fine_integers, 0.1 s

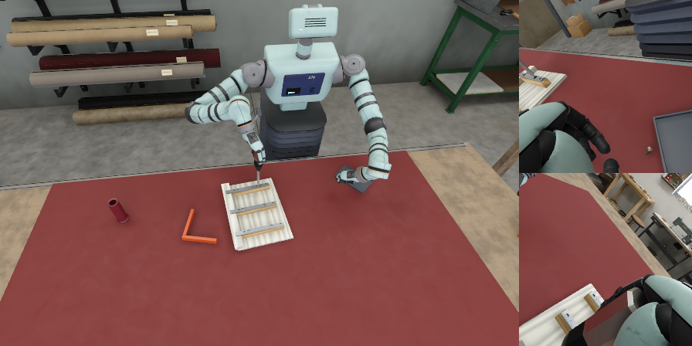R 502 -256 209, -1 8 -100, 94 35 1, 25, tips 7 21 104, 19 59 105, 4 59 105. L 539 117 52, -23 18 -96, 37 93 8, 2, tips 14 -29 90, 15 -50 92, 5 -37 62. Base. Camera 1255 -362 981, -66 10 -75, 13 99 1
50170,-25620,20911,-17631,-25306,-866,2543,661,2070,10355,1872,5869,10526,387,5877,10465,53918,11708,5158,-5271,-28239,-1956,231,1444,-2864,9040,1499,-5033,9194,516,-3677,6176,0,0,0

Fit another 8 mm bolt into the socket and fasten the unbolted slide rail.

50185,-25642,20819,-17628,-25302,-855,1040,1194,4098,9759,1687,4083,9946,352,5373,10344,53891,11711,5180,-5273,-28243,-1957,201,1454,-2948,9027,1482,-5018,9191,511,-3712,6177,1,8,0
